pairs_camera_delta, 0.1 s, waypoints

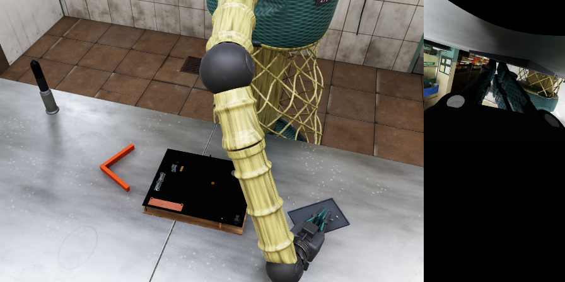R 306 217 1126, 58 -36 73, -79 -44 42, 6. Base. Camera 1762, 0 -69 -73

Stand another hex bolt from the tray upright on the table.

position x=+0 y=+0 z=+0 rotation rx=+0.0 ry=-0.2 rz=+0.1 grip=+5 | base forward=+0 left=+0 turn_left=-0.1
